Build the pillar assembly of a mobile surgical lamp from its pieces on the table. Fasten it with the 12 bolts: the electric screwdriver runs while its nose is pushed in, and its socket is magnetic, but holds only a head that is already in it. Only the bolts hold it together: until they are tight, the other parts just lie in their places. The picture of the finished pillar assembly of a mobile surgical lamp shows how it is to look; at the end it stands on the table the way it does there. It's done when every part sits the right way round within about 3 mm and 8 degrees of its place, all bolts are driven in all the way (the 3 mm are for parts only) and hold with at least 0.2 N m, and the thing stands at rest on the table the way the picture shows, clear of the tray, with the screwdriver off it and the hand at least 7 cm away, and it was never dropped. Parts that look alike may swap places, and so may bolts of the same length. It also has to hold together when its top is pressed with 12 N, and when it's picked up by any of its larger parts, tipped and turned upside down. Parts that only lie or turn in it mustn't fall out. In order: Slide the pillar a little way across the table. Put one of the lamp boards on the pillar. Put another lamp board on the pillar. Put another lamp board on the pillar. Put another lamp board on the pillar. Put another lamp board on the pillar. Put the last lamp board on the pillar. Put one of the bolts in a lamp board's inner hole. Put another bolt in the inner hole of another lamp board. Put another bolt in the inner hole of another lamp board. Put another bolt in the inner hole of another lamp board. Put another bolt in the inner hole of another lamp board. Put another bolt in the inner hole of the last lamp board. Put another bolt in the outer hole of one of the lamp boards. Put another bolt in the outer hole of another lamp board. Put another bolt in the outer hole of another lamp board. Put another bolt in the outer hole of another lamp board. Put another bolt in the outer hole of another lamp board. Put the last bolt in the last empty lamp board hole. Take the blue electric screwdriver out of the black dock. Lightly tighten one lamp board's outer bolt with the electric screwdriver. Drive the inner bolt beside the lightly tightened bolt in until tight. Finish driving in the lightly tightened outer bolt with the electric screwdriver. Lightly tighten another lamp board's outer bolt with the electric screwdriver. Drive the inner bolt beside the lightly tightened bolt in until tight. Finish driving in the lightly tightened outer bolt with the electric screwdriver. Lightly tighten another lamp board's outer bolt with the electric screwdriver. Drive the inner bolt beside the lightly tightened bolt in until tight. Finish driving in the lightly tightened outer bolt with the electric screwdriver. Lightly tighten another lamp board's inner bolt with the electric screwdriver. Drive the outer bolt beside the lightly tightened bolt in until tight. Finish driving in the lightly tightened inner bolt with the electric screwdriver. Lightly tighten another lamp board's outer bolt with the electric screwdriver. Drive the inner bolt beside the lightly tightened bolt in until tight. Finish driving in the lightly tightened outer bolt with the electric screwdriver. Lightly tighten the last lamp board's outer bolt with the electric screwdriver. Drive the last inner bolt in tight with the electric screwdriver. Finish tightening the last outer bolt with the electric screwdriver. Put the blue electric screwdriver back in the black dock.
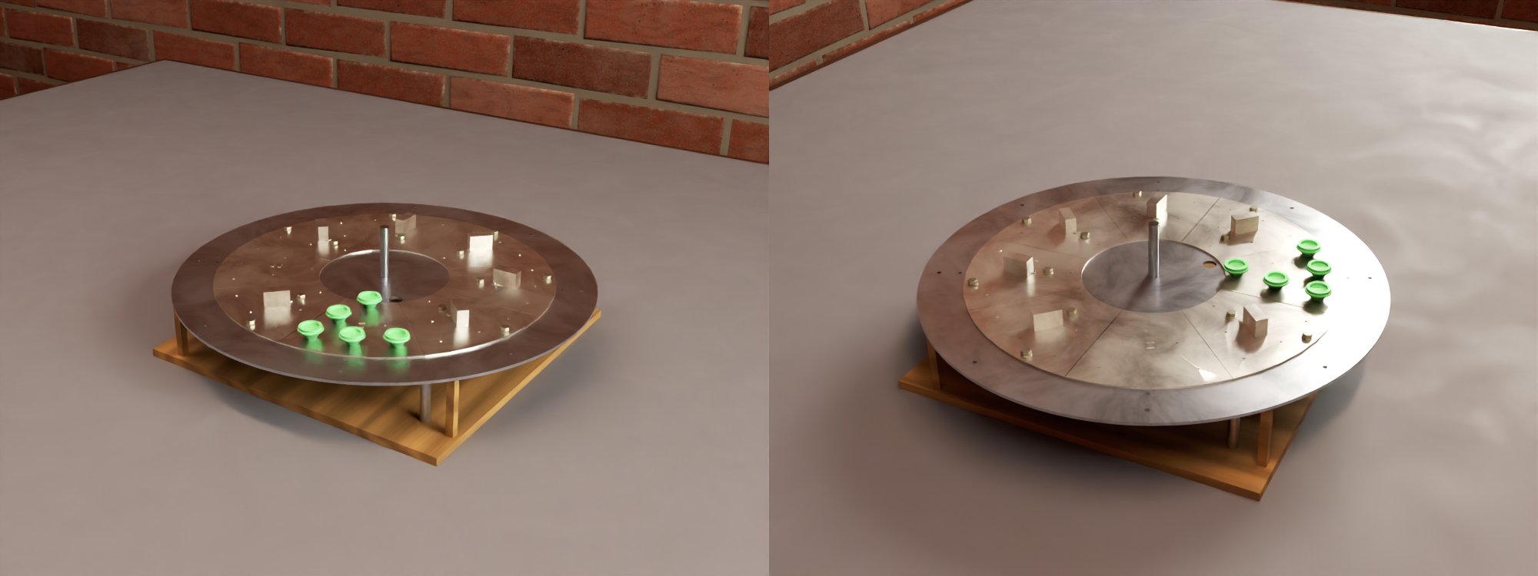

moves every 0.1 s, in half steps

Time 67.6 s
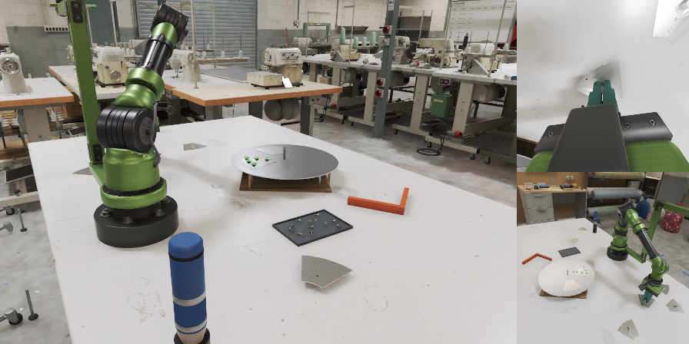C520 R412593543500600499431501572007e450493489

R515456499500508500500
R530458497499514498500
R547466491496522497500
R561472488496530497500
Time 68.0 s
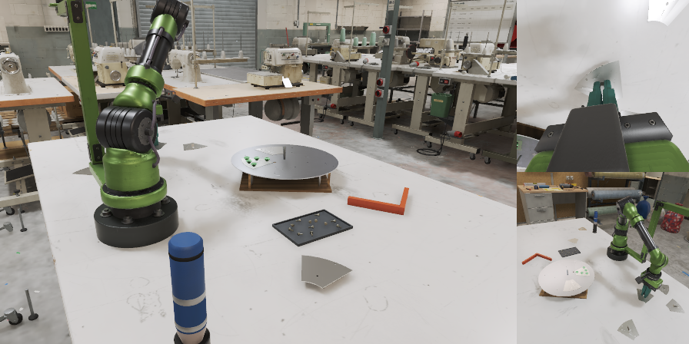C520 R419583542501600499439502579007e452488484

R569476486496536497500
R573480486496538497500
R575480485496536497500
R575480485497536499500
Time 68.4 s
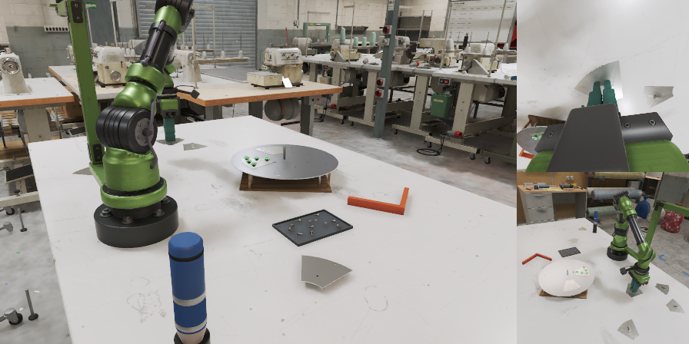C520 R434579539502600496462505593007e457483477

R573482484497538499500
R574484484499538498500
R574484484499538498500
R573486482499536498500
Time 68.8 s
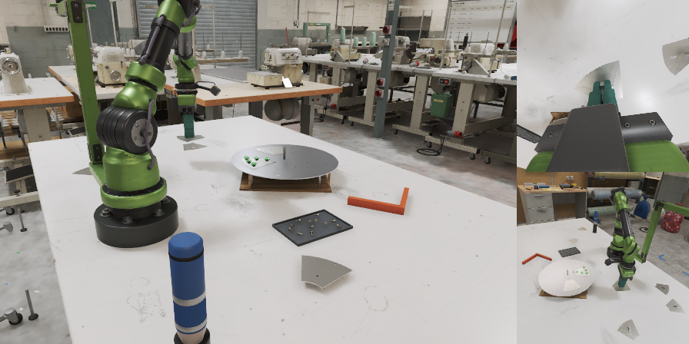C520 R451575536501600495490505599007e461480471

R574486479499536498500
R576488478499538498500
R574490479499538498500
R571492481502536499500
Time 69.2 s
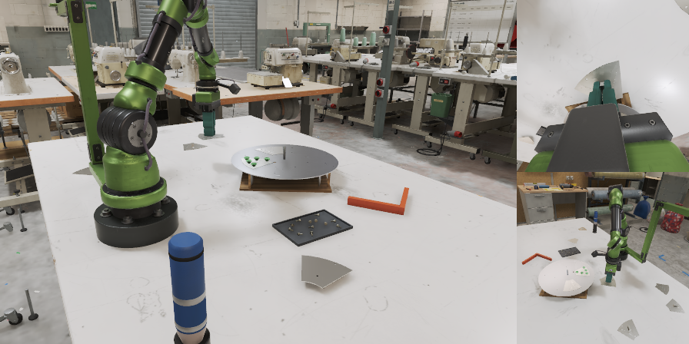C520 R467572531501600494519506598007e464478466

R571492481502536499500
R571494481502538499500
R572494483502538499500
R573494480504536498500
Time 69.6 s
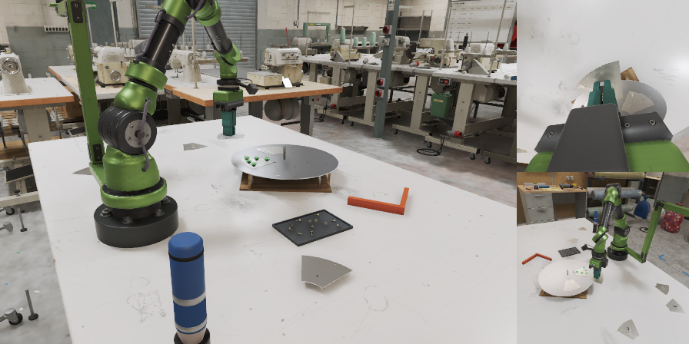C520 R483571527500600496546504589007e467477462

R572496478504536498500
R567502478504534500500
R557510481504530500500
R544520485502522499500
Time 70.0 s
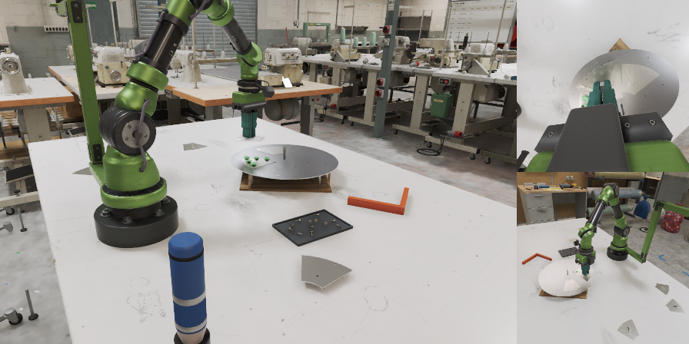C520 R497571522499600499567501574007e470477459

R529530490502512499500
R515532495502506499500
R506526499
R503516501
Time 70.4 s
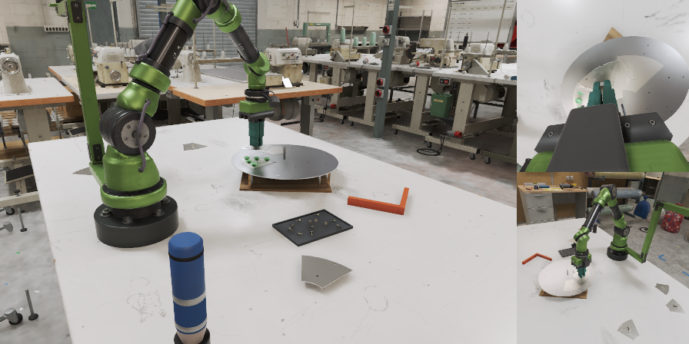C520 R501577521499600500571501570007e473479461

R500506500
hold
hold
R500500500
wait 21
R498504501
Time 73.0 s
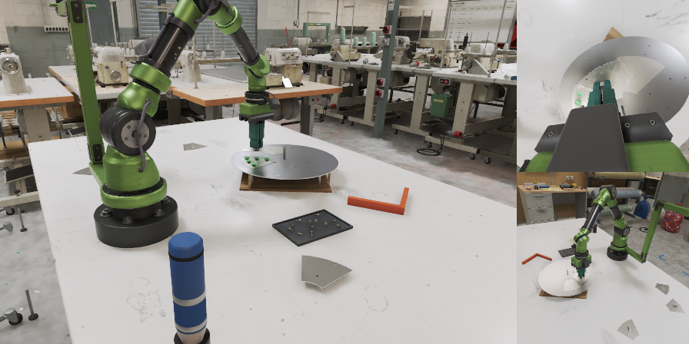C520 R501578521500600500571500570007e473479461

R498510501
R497518499
R497522499
R497520499
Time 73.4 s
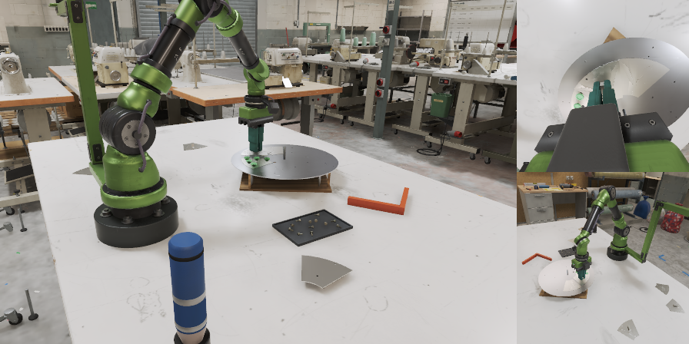C520 R501582521500600500571500570007e474480462

R499514498
R501506497
R504502498
hold
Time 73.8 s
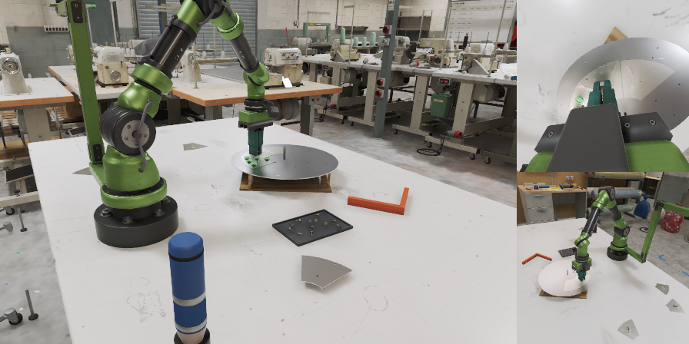C520 R501583521500600500571500570007e475481463

R504500498
hold
R502500499
hold
hold
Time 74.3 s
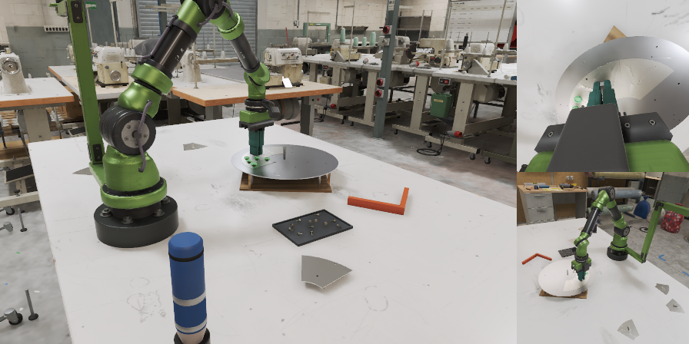C520 R501583521500600500571500570007e475481462

R500500500498500501521
hold
hold
hold
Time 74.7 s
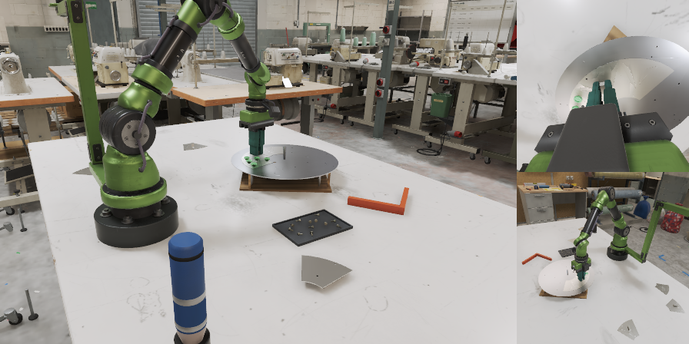C520 R501583521499600499571501570017e475481463

hold
hold
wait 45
R500498500
R500490500
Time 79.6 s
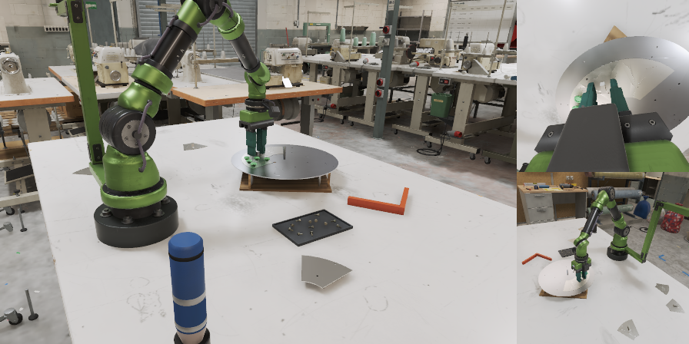C520 R501583521499600499571501570028e475481463

R500480500
R500464500
R500452500
R500458500
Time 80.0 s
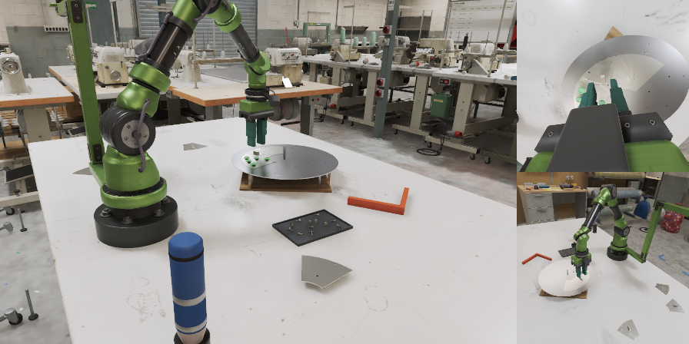C520 R501576521499600499571501570028e473479460

R500472500
R500488500
R500496500
hold
hold
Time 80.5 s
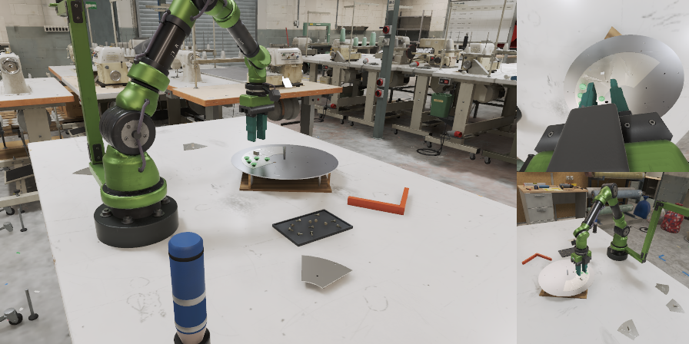C520 R501572521499600499571501570028e472478459

hold
R495502503
R481502511
R459504525500502500500
R434506534e490502516
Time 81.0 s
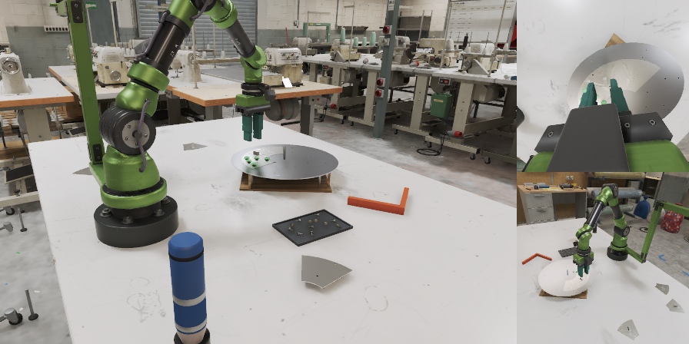C520 R497573523499600499572501570028e471478461

R409508542497504499500
R385508547497504499500e477504529
R363510547499504498500
R344510541499506498500e464506535
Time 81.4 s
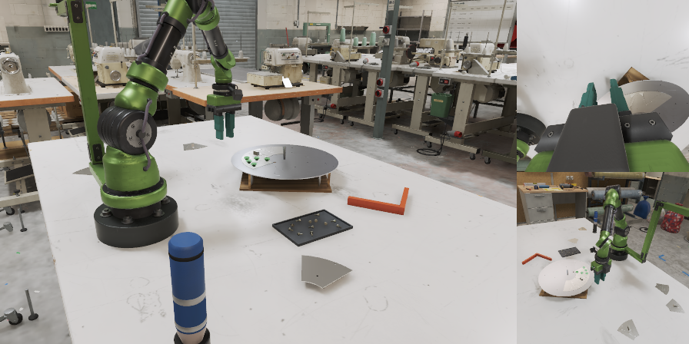C520 R473575533500600498574501568028e465479467

R328510531500506500500
R318510516500508500500e451506533
R314508498500508500500
R317506481500506500500e446506526
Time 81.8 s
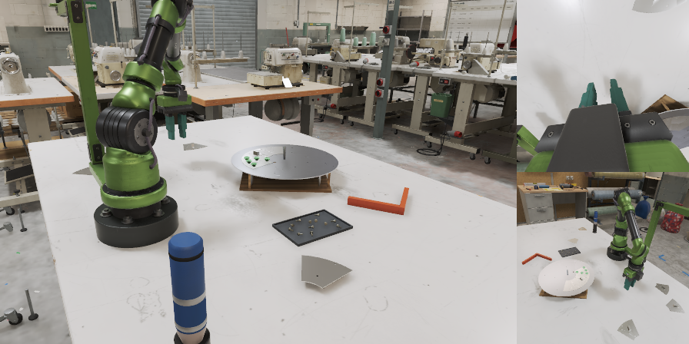C520 R434577537501600497577501564028e454480474

R323506466503506501500e449508523
R338504455503506501500
R354502447501506502500e448504512
R374502444501506502500e458506509
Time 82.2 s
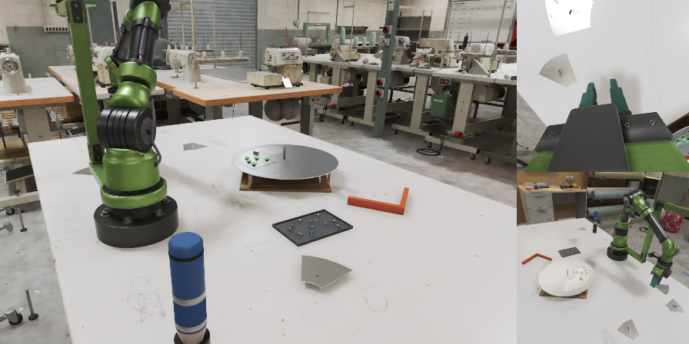C520 R401578529501600498579500561028e442481478

R398502445501506502500
R421500452501504502500e470502502
R445500465501502502500
R469500477
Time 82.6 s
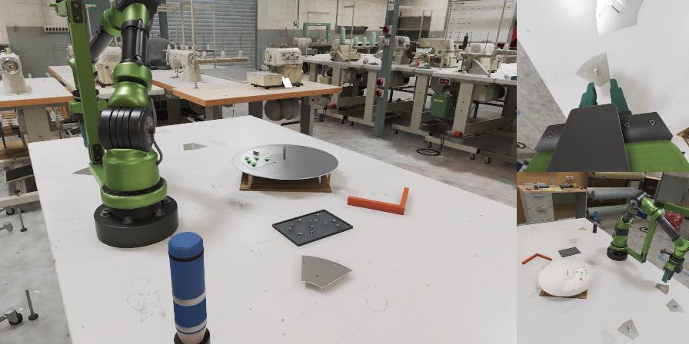C520 R381578518501600499581500558028e435482479

R487500491501500502500
hold
hold
hold
hold
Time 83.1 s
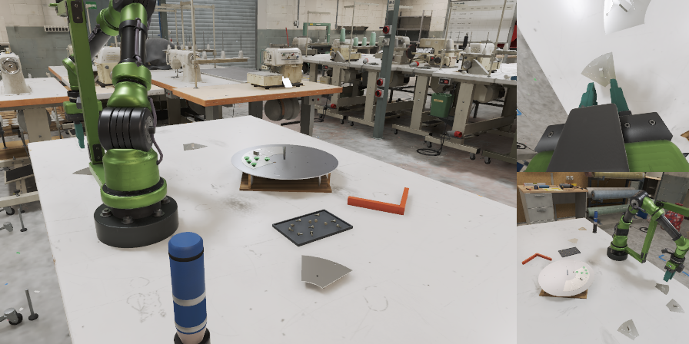C520 R378578516500600500581500558028e434482479

R500504500e506506508
R502510499
R502518499e508514516
R501524502
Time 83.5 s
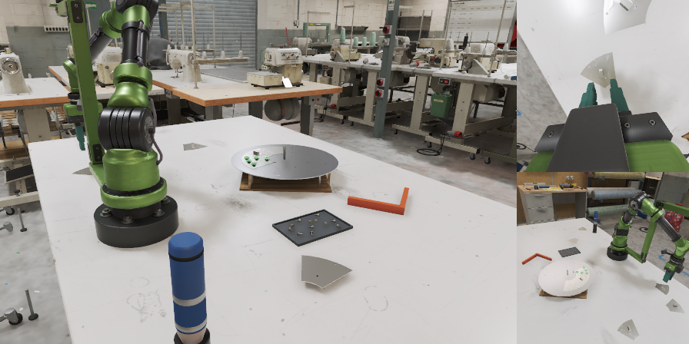C520 R378580516500600500581500558028e436484481

R500522500
R499516498e504512513
R499510498
hold
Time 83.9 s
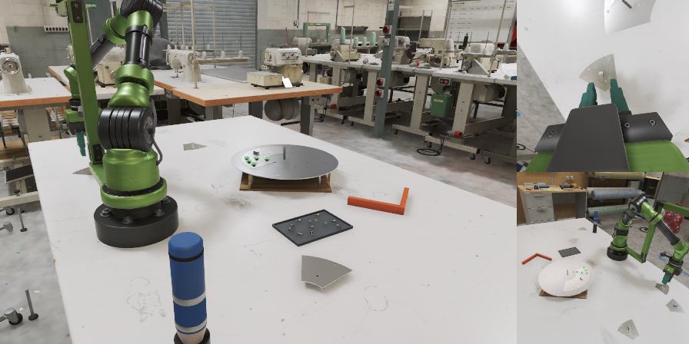C520 R378584516500600500581500558028e436486484

hold
R501500502
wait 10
R500502500
R499510498
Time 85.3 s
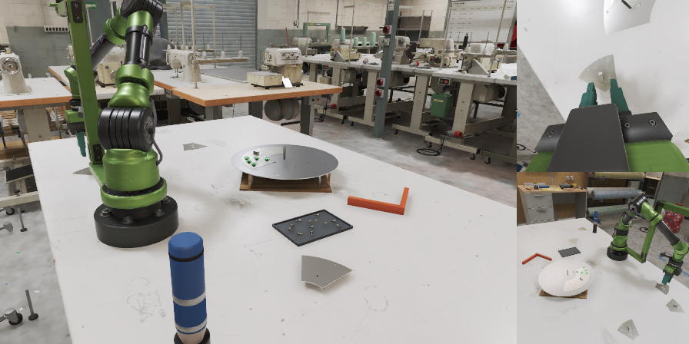C520 R378584516500600500581500558028e436486484

R498520496
R496534497e499520521
R497542495e503530530
R498538496
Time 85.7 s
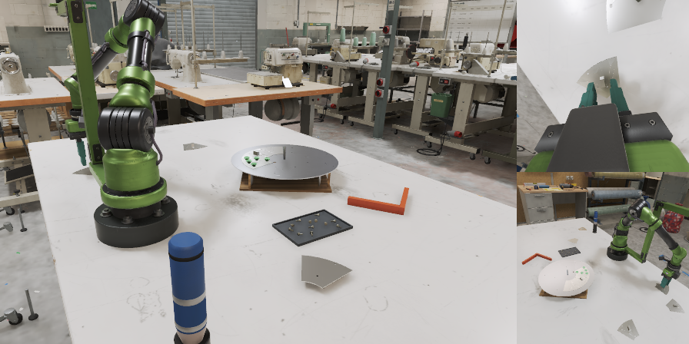C520 R378592515500600499581500558028e436490488

R497530499
R498520501
R500512500
R500506500
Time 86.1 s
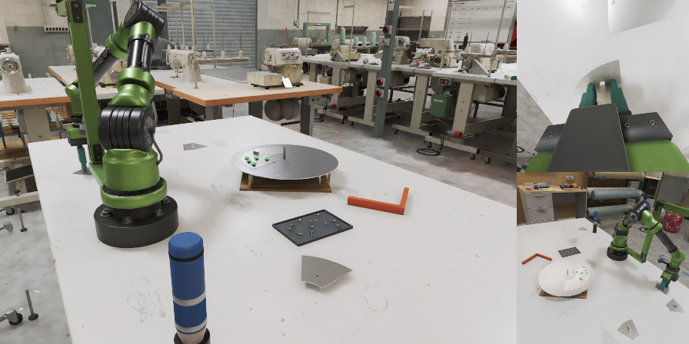C520 R377596515500600500581500558028e435493490

hold
hold
R501500502500500500472
hold
R500500500
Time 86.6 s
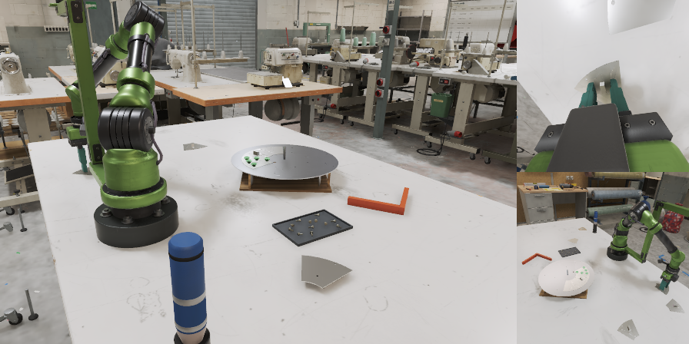C520 R378596515500600500581500558028e435493490

hold
hold
hold
hold
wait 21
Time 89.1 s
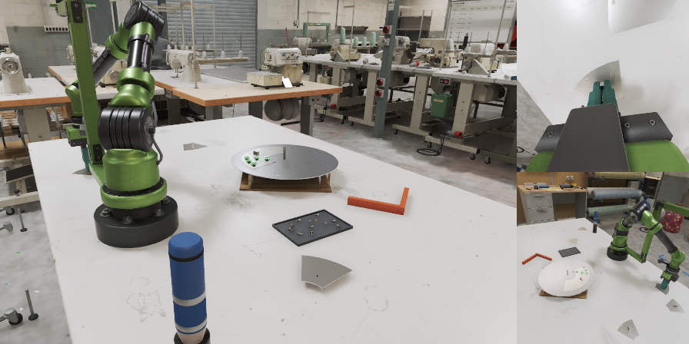C520 R377596515500600500581500558007e435493490

R500494500
R500486500
R501474502
R504464503500502500500
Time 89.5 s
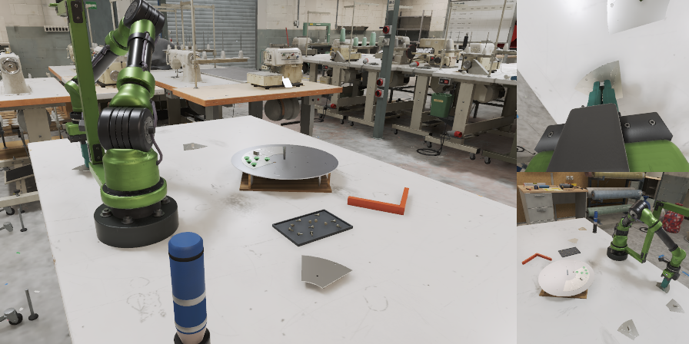C520 R378592516500600500581500558007e436491489

R514460506499504498500
R527460509498508496500
R549466514496514493500
R571474518494520492500
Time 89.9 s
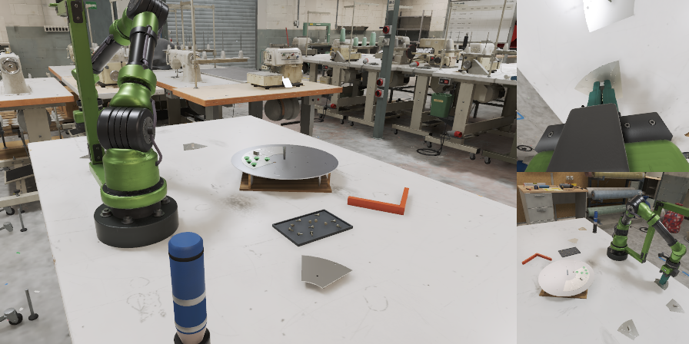C520 R386584518503600498586498551007e439487484

R587480524494524492500e541488484
R595482525494526492500
R598482523493528490500
R600482522493528490500
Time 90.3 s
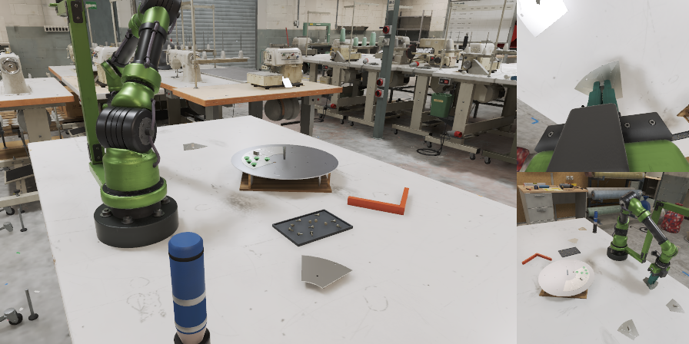C520 R407580523508599491594495533007e448484480

R600484522495528494500
R602486521495528494500
R600486518496528495500
R599486516496528497500
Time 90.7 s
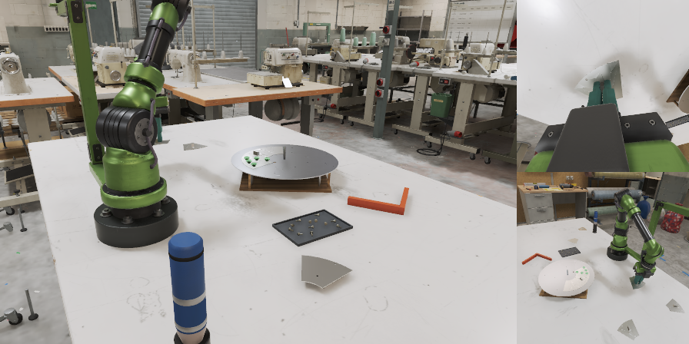C520 R429576527509599486599493513007e455482476

R601486515496528497500e538500486
R601488515498528496500
R603490514499526498500
R603490514499526498500
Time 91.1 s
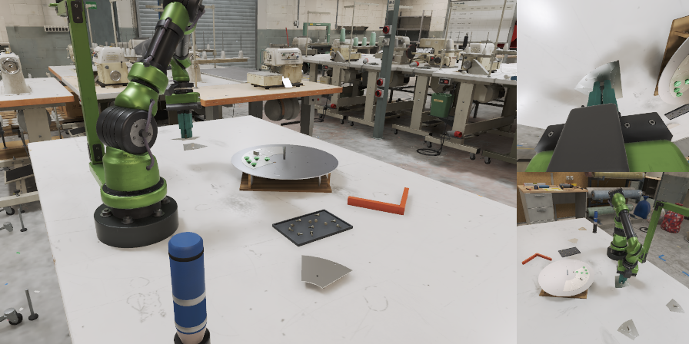C520 R451574530507598483599492492007e463482473

R602492512501526497500
R600492509502526499500
R599494507503526501500
R597496508504526500500
